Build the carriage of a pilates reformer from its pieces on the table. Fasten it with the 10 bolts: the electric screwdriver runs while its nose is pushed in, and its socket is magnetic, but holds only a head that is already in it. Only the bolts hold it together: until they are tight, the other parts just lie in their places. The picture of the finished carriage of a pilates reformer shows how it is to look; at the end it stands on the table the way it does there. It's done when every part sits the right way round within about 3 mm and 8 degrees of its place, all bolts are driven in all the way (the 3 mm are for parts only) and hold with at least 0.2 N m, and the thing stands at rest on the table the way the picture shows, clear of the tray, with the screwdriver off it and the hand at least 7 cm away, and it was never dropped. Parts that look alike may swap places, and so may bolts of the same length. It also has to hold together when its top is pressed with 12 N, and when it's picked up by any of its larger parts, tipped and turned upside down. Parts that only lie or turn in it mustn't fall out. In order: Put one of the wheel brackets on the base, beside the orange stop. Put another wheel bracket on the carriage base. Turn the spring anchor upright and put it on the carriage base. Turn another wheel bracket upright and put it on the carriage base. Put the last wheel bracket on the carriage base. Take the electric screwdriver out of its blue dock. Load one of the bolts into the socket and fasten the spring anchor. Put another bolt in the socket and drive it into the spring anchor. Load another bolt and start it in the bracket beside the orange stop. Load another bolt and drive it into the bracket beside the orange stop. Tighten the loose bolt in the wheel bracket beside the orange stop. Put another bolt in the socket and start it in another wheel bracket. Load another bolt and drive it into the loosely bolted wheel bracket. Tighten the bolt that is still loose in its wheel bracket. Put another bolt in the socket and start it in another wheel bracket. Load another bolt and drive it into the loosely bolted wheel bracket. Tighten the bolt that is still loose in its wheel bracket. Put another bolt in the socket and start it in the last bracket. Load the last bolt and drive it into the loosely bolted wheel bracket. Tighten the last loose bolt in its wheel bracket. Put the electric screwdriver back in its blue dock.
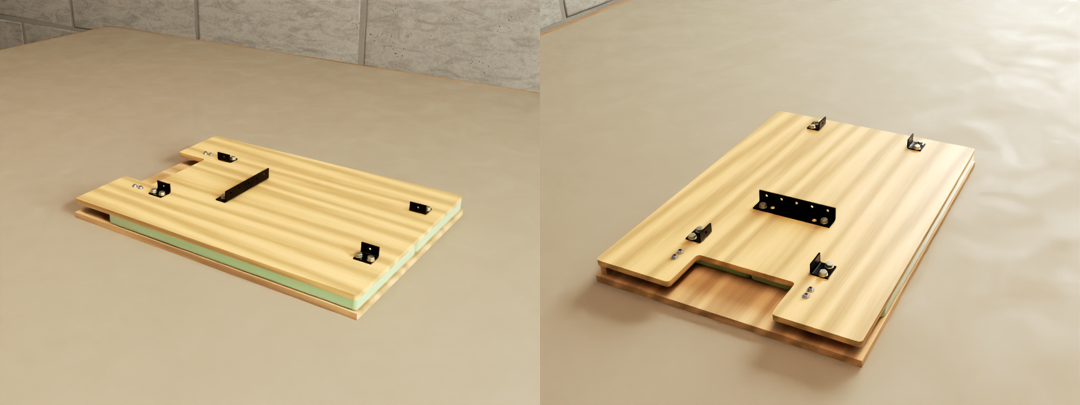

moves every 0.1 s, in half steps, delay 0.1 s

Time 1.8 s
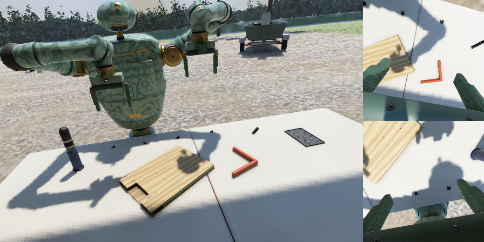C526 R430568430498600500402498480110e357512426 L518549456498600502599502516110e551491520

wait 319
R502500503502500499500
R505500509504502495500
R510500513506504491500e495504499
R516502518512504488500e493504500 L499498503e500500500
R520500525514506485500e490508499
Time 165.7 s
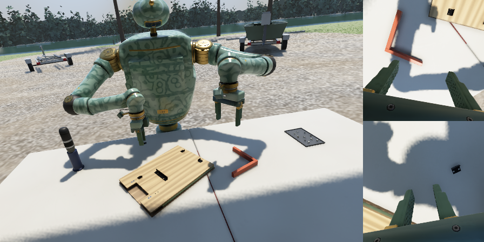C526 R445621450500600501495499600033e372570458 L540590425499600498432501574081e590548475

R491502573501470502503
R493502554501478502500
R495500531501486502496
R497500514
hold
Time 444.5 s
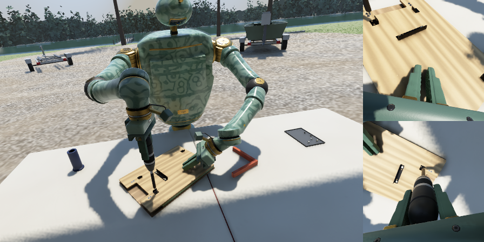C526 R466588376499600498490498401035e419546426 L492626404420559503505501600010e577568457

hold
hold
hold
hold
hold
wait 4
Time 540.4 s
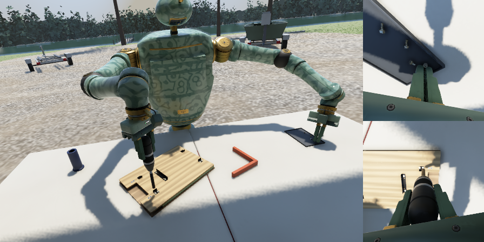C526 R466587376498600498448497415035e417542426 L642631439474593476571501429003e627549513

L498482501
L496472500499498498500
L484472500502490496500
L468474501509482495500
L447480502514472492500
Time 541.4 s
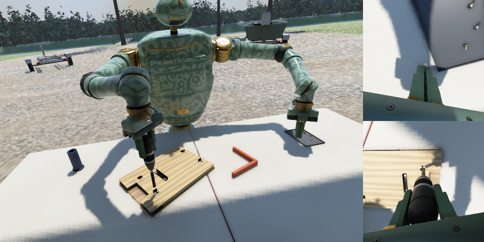C526 R467587378498600498447497415035e417542426 L620624440494599489594501465002e628543517

R528490558500510500500 L409498508528452497500
R537488573500512500500 L405500509528452500500
R540486581500514500500 L405502509529452501500
R540484586502516499500e497486499 L402500508530452503500
R538484587502516499500 L402498508529450506500
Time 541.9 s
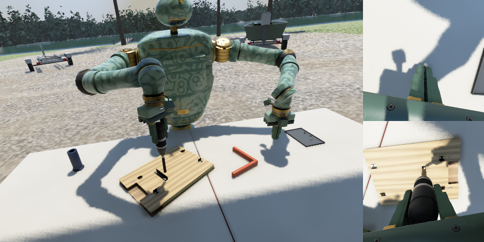C526 R476585395498600497438496422035e413539426 L595625442497599513599502510002e625548501

R538486587502516499500 L402496508527450507500
R538484587502516499500 L399494507525452511500
R540482586503516501500 L397496508524452513500
R543484586501516502500 L396496507524452516500
R544486588500516500500e536476494 L397496504522452517500
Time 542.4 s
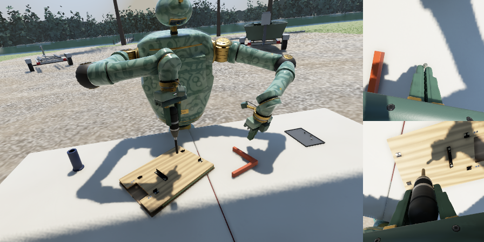C526 R488581418497600498426497432035e416533425 L567624445478592532584501554002e618552486

R545486585502516499500 L400494500519452519500
R544488584502516499500 L398494498518450522500
R543490575500514500500 L397494497516450523500
R542494561500510500500 L398496494513450525500
R536498544502506499500 L398496494511450526500
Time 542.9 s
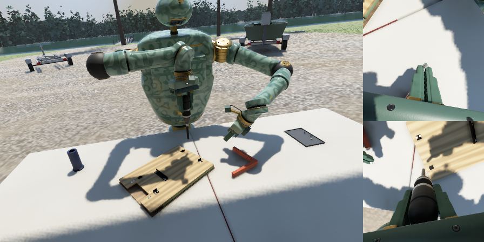C526 R500579439497600498418497444035e428525424 L539622445448579531552500585002e612558480

R531502524502504499500 L398496494509450527500
R522502510 L405494494507454526500e493530511
R515502502 L417492494503460524500
R509500499 L434494495500468519500
L456496496498476513500
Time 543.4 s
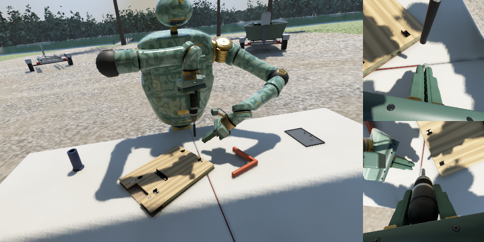C526 R507580444497600499416497446035e436524425 L514621443423563511514500599002e609566481

L476498498498486508500
hold
hold
L500498500
hold
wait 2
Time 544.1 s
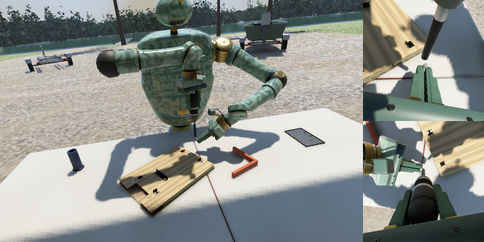C526 R507580444497600499416497446035e437524425 L509621443420559504506501600002e608569483

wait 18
R501498502
R502502503
R503504505
R504508507
R506508506e506514499
R502504503
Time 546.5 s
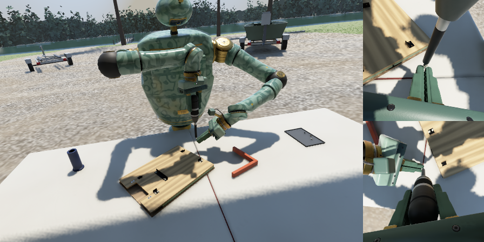C526 R508582445497600499416497446035e438525425 L509621443420559504506501600002e608569483

R501502502
R499502503
hold
R501500502
hold
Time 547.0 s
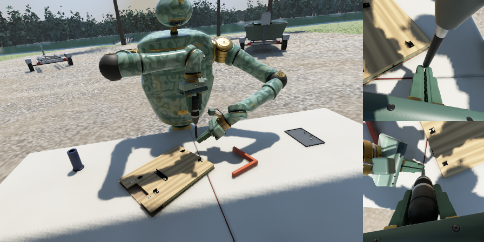C526 R508583445497600499416497446035e438527424 L509621443420559504506501600002e608569482

R502498503
R500496504
R498498504
R497498502
R497498499 L500498500
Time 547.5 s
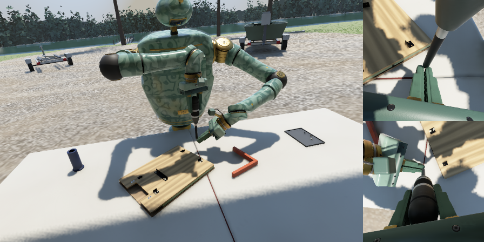C526 R508584445498600498416497446035e439527424 L509621443420559504506501600002e608569482

R499498498500502500500
R500498500500510500500
R500500500500514500500
R500500500500510500500
R501500502500498500500
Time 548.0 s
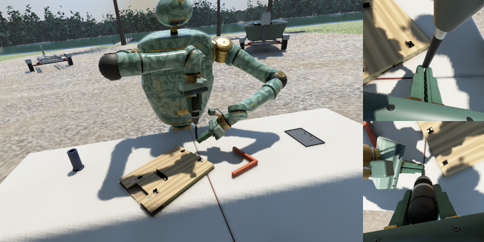C526 R508584445498600499413498451035e438527424 L509621443420559504506501600002e608569482

R499498503498482501500
R499498503498472501500
R498498501500480500500
R498500501500496500500
R500500500500510500500
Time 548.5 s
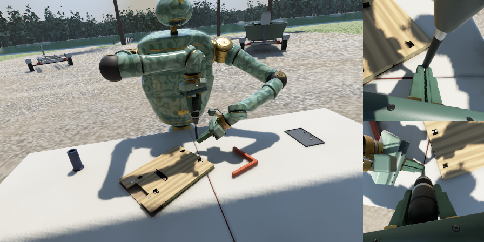C526 R508584445498600498420497440035e438528424 L509621443420559504505501600002e608569482

R500498500500514500500
R498498501500510500500
R498498501
hold
hold
hold
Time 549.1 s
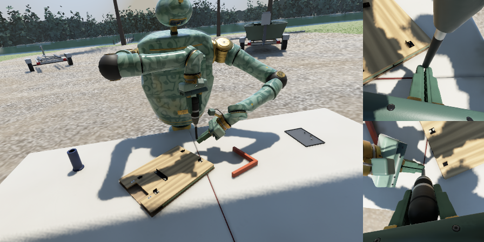C526 R508584445498600499416498446035e438527424 L509621443420559504506501600002e608569482

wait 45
L498500501500500500514
L498500501500500500508
L501498502
L501498502
hold
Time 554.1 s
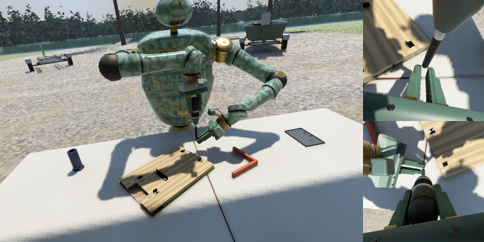C526 R508584445498600499416497446035e438527424 L509621443420559504505501600010e608569482

R501492502 L498502501
R498488501
R495486499 L498502501
R484488493 L497500495
R468492486e467504499 L493498485
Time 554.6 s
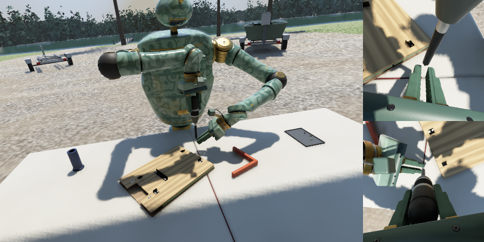C526 R507583444498600499416497446035e438526424 L509622443420559504505501600010e608569482

R453500480 L488498468
R437512470 L481498449
R436520468 L472498430
R447520474 L465496418
R465516484 L463496415499498498500
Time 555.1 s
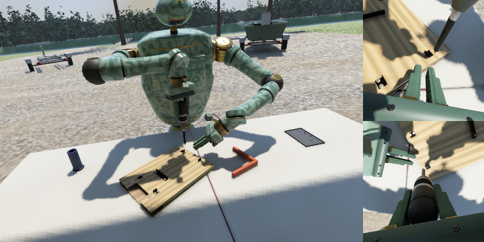C526 R493586437498600499416498446035e423529425 L503621430420559504506501600010e601570475

R481510493498500501500 L463498415
R495506499 L466502420
L470508432
L477512446
L485518464
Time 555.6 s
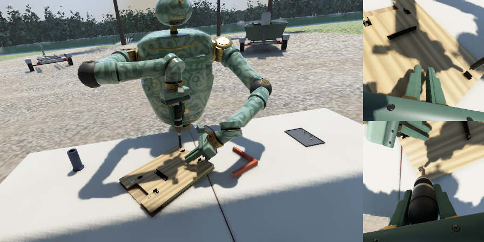C526 R490588436498600498416497446035e418532425 L494622409420559504505501600010e583571462

L494520483
L499518494
L501512497
L500506500
L501506502
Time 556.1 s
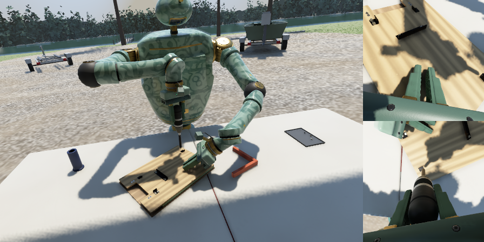C526 R490588436498600498416497446035e418531425 L493626405420559503505501600010e576573460

hold
hold
hold
hold
hold
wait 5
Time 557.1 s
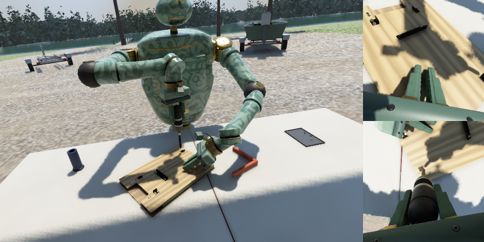C526 R490588436498600498416497446035e418532425 L493626404419559503505501600010e576573460

hold
hold
hold
hold
hold
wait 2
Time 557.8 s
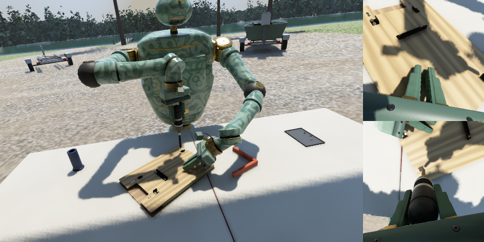C526 R490588436498600498416497446035e418532425 L493626404419559503505501600010e576573460

hold
hold
R500500500
R499504503e499512498
R499506503
R499508503
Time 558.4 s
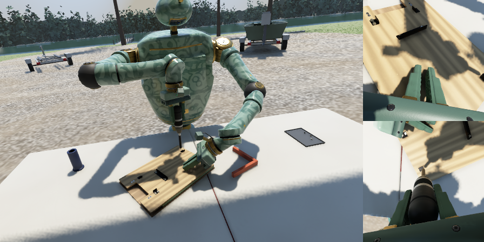C526 R490589436498600498416497446035e418533425 L493626404419559503505501600010e576573460

R500508504
R500506504
R499504503
R498504501
R500502500
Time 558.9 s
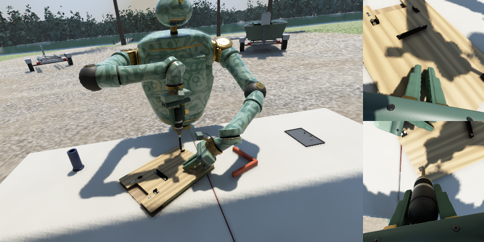C526 R490591437498600498416497446035e418535425 L493626404419559503505501600010e576574459

R500502500
hold
R500500500
hold
hold
hold
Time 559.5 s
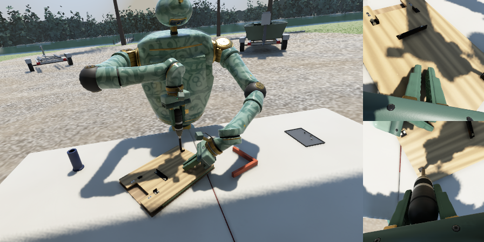C526 R490593437498600498416497446035e418536425 L493626404419559503505501600010e576574459

hold
hold
hold
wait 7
R499498503
R499500503
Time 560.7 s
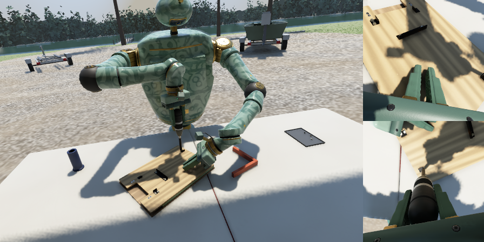C526 R490592437498600498416497446035e418536425 L493626404419559503505501600010e576574459

R500500500
R502502499
R500502500
R498502501
R498504501
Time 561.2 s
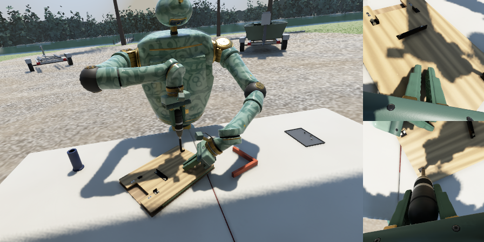C526 R490593437498600498416497446035e418536425 L493626404419559503505501600010e576574459

R500506500
R500506500
R500506500
hold
hold
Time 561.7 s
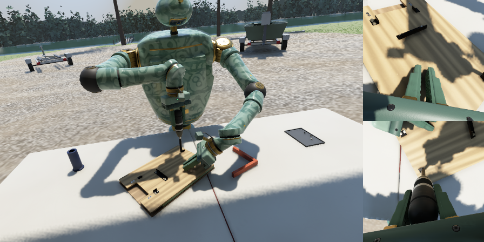C526 R490594437498600498416497446035e418537425 L493626405419559503505501600010e576574460

R502504499
hold
R501504502
hold
R498504501
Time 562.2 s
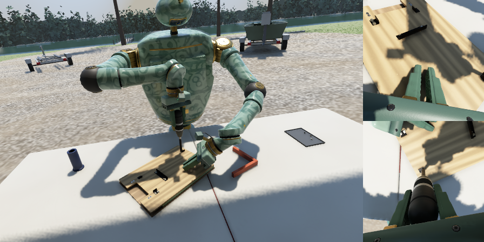C526 R490594437497600498416497446035e419536425 L493626405419559503505501600010e576574459

hold
hold
hold
R500504500
hold
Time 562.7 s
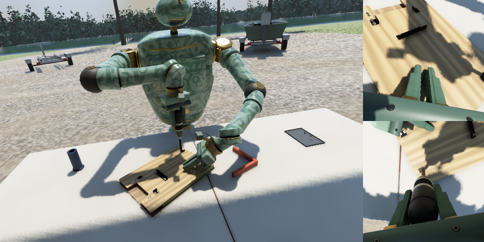C526 R490594437498600498416497446035e418537425 L493626405419559503505501600010e576574459

hold
R501502502
hold
hold
hold
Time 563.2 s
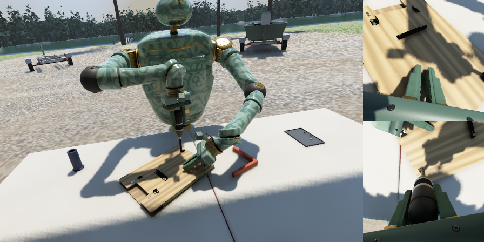C526 R490594437497600498416497446035e419536425 L493626405419559503505501600010e576574459

hold
hold
hold
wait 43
R500500500
R500496500
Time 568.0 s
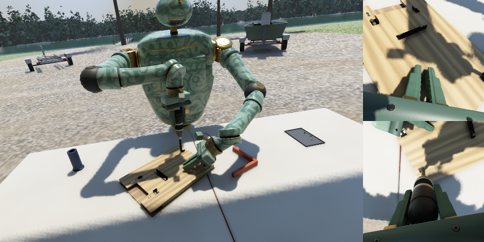C526 R490594437497600498416497446035e419536425 L493626405419559503505501600010e576574459

R501492502
R501484502
R501474502
R500472500 L505500504
R500474500 L507492503
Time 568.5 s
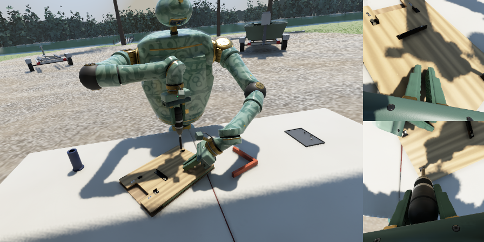C526 R490590437498600498416497446035e419534425 L493626405419559503505501600010e576574459

R500478500 L516480500
R498482501 L528470500501502497500
R498488501 L544466504501504497500
L560472510500508496500
L575482520498516489500
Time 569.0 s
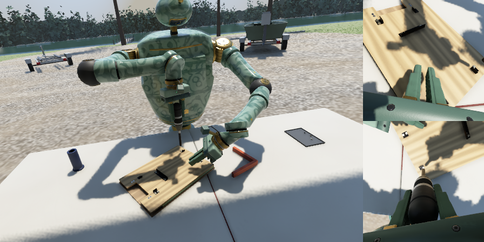C526 R490586436498600498416497446035e418530425 L501620405421561505507501600010e582570460

L585494528498522485500
L591502531499526482500
L595504529498528480500
L597504533496528481500
L599504536494530483500
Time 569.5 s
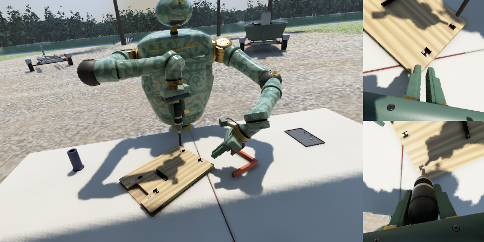C526 R490586436498600498416497446035e418530425 L525619412433572518528502596010e593563463

L597506537493530481500
L596506531493530481500
L596504528493530481500e529472517
L598504530491530482500
L600506531490530483500
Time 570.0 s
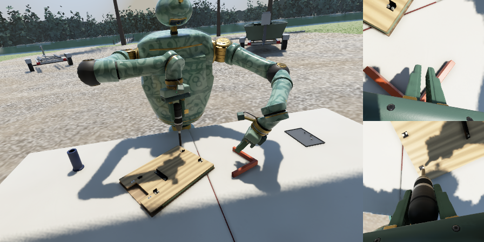C526 R490586436498600498416497446035e418530425 L552620420453584527553502585010e603557469

L598508530490530483500
L598506527487530482500
L594504527486528485500
L595502529486528485500
L598502530486528485500
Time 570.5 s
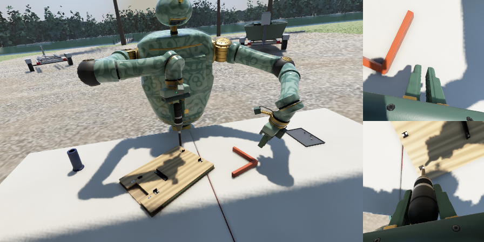C526 R490586436498600498416497446035e418530425 L578622427473593526574502568010e613553478

L598504530486528488500
L598504530484528489500
L595502526484528489500
L595500526484528489500
L593500526483528491500
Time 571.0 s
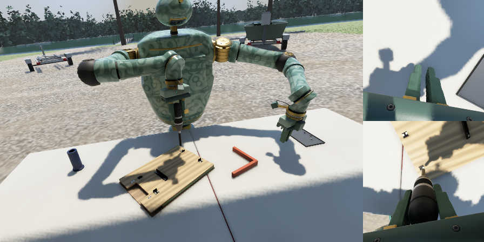C526 R490586436498600498416497446035e418530425 L605623434489598517589502545010e621550493

L592502524481528493500
L594502525481528493500
L592500524481528493500
L583500522481526495500
L572500519484522496500
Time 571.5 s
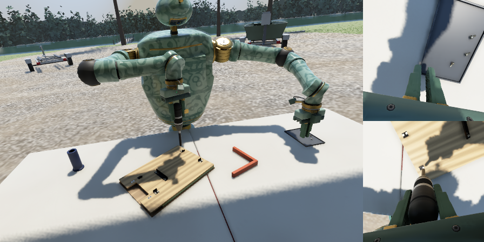C526 R490586436498600498416497446035e418530425 L630624440498600501598502520010e627547508

L555498514489518497500
L537498511492512498500
L518500506495506499500
hold
hold
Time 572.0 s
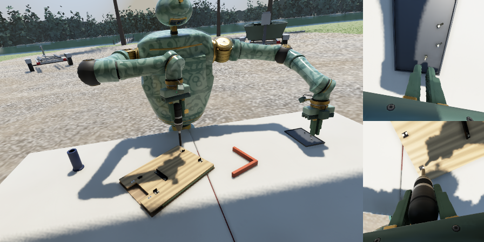C526 R490586437498600498416497446035e418530425 L641624443499600493600501508010e628544515

hold
hold
hold
hold
hold
L501498502
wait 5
L498502501
L498508501
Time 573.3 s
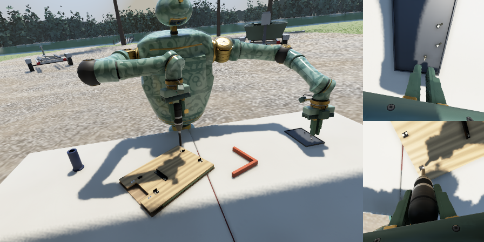C526 R490586436498600498416497446035e418530425 L641624443499600493600501508010e628544515

L500514500
L500520500500502500500
L501524502
L501524502
L498520501
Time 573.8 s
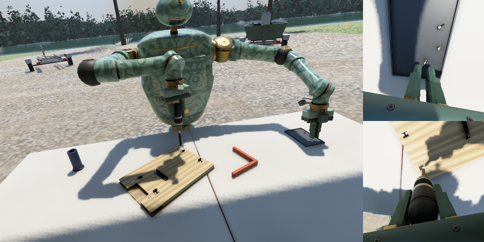C526 R490586436498600498416497446035e418530425 L641628443499600493600501508010e627546514

L498514501
L500508500
L501504502
hold
hold
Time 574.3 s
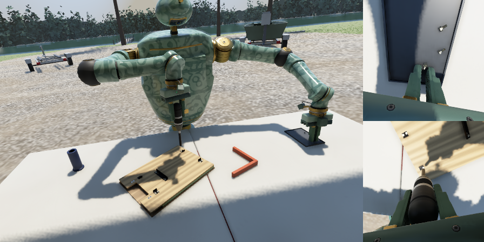C526 R490586436498600498416497446035e418530425 L641632443499600493600501507010e627548513

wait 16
L498500501500500500497
hold
hold
hold
L500500500500502500497
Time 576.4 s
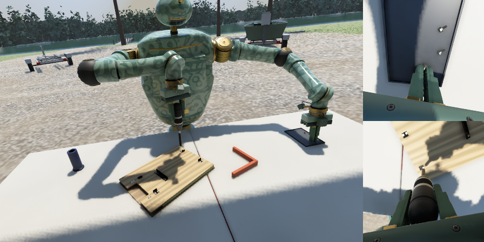C526 R490586436498600498416497446035e418530425 L641632443499600493600501507004e627548513

hold
hold
hold
hold
L498500501500500500508
hold
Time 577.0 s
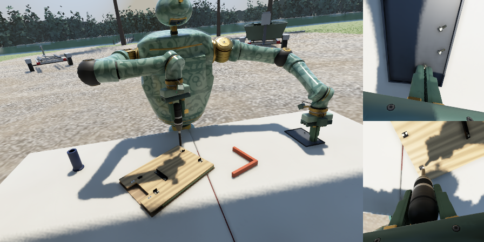C526 R490586436498600498416497446035e418530425 L641632443499600493600501507002e627548513

hold
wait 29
L501498502498500501490
L501492502
L500486500500498500500
L496476500
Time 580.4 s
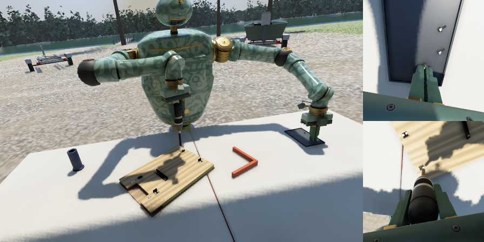C526 R490586436498600498416497446035e418530425 L641631443499600493600502507002e627547513

L488470500504496500500
L473472502508490502500
L454478502514482503500
L434488503521474504500
L416494504525468506500
